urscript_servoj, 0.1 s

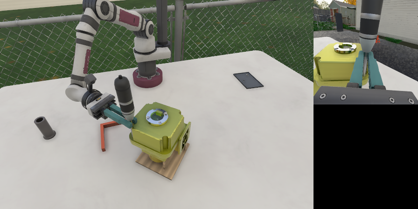R joints 41 56 91 63 101 2, 514 -134 205, 75 66 -4, 66 -75 -1, 10. Camera 866 -125 561, -74 15 -65, 22 97 -4
servoj([0.7219, 0.9745, 1.5934, 1.0978, 1.7633, 0.0355])
rq_move(225)

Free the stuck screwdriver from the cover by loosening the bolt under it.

servoj([0.7280, 1.0466, 1.4190, 0.9407, 1.8633, 0.0843])
rq_move(254)
